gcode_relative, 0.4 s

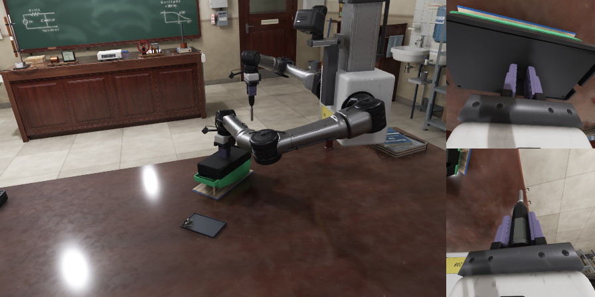R 370 -371 324, 0 -1 -100, 14 -99 1, 29. L 541 -59 132, 9 -4 -100, -64 -77 -3, 17. Base. Camera 592 1327 779, -3 -91 -41, -100 6 -6

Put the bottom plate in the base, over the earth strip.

T1 G91 G1 X0.0 Y0.0 Z0.0 A0.0 B0.0 C0.0 S0.3
T2 G91 G1 X-2.0 Y-2.5 Z5.0 A-0.5 B0.3 C-0.3 S0.0
